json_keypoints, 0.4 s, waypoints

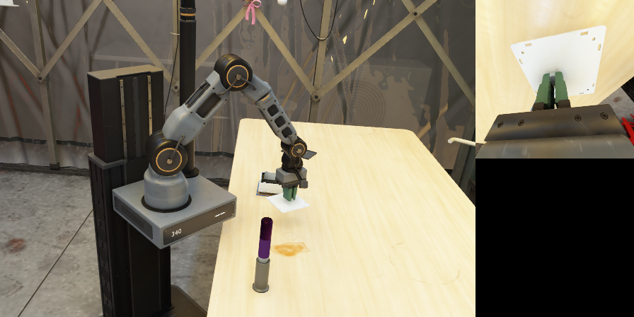R 239 390 858, 1 2 -100, -26 -97 -2, 7. Base. Camera 1108 -697 1613, -66 63 -41, 67 74 5
{"arm": {"points": [237.3, 388.3, 977.9, 242.4, 403.3, 858.2, 235.6, 377.6, 857.6]}, "base": [0.0, 0.0, 0.000]}

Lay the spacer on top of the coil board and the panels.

{"arm": {"points": [142.2, 448.7, 982.1, 139.7, 459.3, 862.2, 143.8, 439.5, 862.1]}}
